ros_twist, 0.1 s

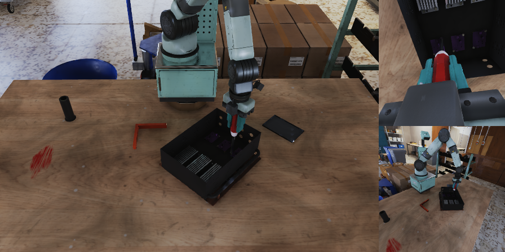R 390 168 179, 0 0 -100, -69 -73 0, 27. Camera 1176 1 897, -74 1 -67, 1 100 0

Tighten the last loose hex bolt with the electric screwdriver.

twist: {linear: {x: 0.000, y: 0.003, z: -0.002}, angular: {x: 0.00, y: 0.00, z: 0.00}}
gripper: {position: 0.000}
